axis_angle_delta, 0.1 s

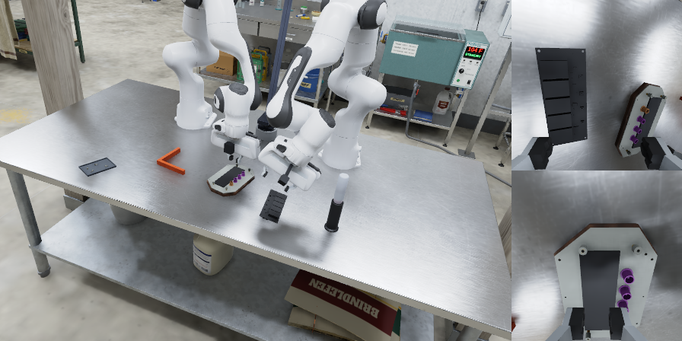R 381 1 78, 1 1 -100, 18 98 1, 22. L 499 206 112, 15 -43 -89, 10 -89 45, 80. Camera 1554 472 842, -80 -26 -54, -36 93 8

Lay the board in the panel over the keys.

right position: 0.1 -1.0 0.3; rotation: -0.80 0.59 -0.09 0.2
left position: 0.5 0.0 -1.2; rotation: 0.97 0.24 -0.07 12.3
